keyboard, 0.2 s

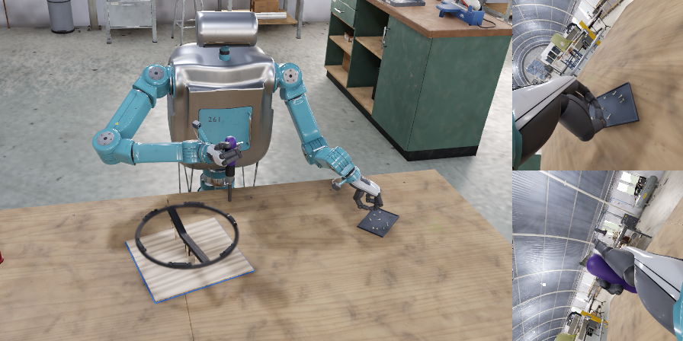R 14 741 1348, 92 -40 -1, 0 4 -100, 0, tips 64 97 78, 21 30 79, 5 27 65. L 441 1046 1483, 15 99 2, -97 14 18, 0, tips 18 -41 105, 20 -53 107, 6 -45 63. Base. Camera 1093, 3 52 85, 100 -5 0

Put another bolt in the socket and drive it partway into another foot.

L> a6 r16 w23 i2 e6 l5
